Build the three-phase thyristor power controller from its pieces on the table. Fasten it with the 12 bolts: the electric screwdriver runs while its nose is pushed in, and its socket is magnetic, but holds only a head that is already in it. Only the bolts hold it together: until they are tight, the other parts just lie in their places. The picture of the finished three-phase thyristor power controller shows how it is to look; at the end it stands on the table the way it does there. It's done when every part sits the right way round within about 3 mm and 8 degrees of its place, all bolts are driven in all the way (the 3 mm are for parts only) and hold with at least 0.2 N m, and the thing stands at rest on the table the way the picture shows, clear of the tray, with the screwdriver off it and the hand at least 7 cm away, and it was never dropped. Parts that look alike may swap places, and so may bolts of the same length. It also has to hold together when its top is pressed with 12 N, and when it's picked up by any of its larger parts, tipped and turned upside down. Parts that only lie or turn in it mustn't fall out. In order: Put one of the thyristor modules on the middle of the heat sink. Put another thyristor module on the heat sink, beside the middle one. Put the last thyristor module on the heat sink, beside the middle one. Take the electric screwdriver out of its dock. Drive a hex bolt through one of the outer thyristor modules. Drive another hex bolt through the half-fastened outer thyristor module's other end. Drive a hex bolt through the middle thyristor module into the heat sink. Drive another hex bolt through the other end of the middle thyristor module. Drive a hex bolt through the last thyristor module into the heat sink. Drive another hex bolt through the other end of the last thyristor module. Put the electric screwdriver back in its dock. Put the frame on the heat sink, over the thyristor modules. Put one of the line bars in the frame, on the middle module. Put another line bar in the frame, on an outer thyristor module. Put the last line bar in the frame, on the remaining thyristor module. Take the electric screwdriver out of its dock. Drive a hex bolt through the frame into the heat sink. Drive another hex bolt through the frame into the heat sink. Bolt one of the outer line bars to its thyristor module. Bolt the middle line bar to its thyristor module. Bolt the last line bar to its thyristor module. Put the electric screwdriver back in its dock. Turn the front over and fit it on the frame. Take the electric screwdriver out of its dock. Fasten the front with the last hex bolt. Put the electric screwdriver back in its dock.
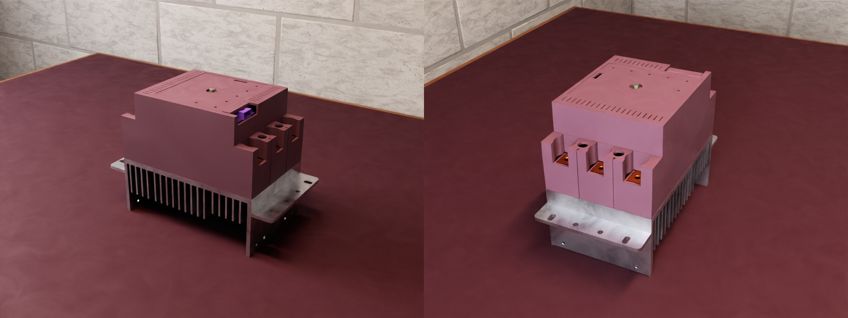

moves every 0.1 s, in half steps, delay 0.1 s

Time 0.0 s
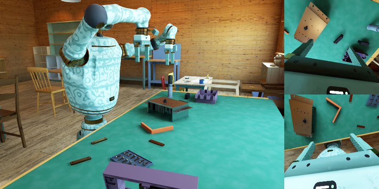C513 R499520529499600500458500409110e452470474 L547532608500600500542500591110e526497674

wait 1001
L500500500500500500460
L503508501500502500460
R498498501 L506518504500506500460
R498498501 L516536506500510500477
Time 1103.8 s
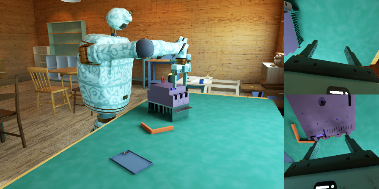C513 R554559550501600500577499563080e501503501 L580549632512598485577500564085e534517697

hold
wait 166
R498498501
R500494500
R500488500
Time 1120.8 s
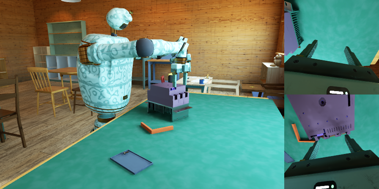C513 R554558550501600500577500563080e501502501 L580549632512598485577500564085e534517697

R498482501
R498480501
R498482501
R498488501
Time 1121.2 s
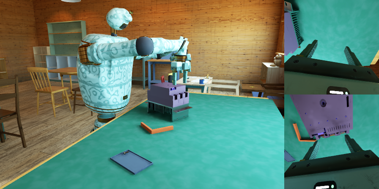C513 R554555550501600500577500563080e500500501 L580549632512598485577500564085e534517697

R498494501
hold
hold
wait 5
R498490501 L497494499
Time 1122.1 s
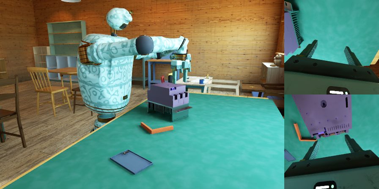C513 R554554550501600500577500563080e500499501 L580549632512598485577500564085e534517697

R498476501 L497480499e499480498
R498460501499500498500 L498462501e496460500
R496448502e489468511 L496450502e493446499
R496446502 L496446502e495442498
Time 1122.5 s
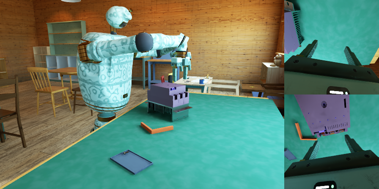C513 R554548550501600500577499563080e499494502 L580545632512598485577500564085e534513697

R500448500 L500446500e494442496
R500452500 L501450497e494448496
R499462498e493478514 L499460498e496458495
R499478498 L500476500e497472497
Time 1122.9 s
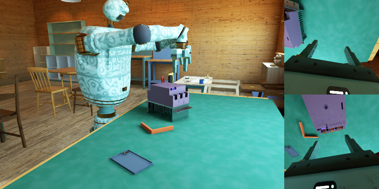C513 R554537550501600500577499563080e497485505 L580533632512598485577500564085e533500696

R500494500501500502500e499504507 L500494500
hold
L500500500
hold
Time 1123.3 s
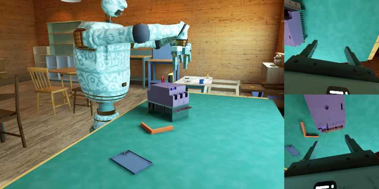C513 R554534550500600500577500563080e497486506 L580531632512598485577500564085e532496696

hold
hold
R500498500
hold
